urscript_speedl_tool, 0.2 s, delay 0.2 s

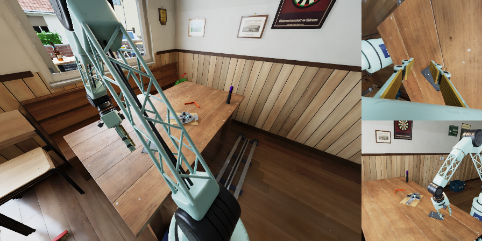R -317 594 526, 45 85 -29, -36 47 81, 60. Base. Head -56 37. Camera 1456, 0 60 80, 100 0 0

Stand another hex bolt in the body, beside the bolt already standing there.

speedl(in_tool([-0.114, 0.123, 0.026, 0.47, -0.40, 1.08]), a=5)
rq_move(168)
set_base([0.000, 0.000, 0.00])
set_head([0.00, 0.00])
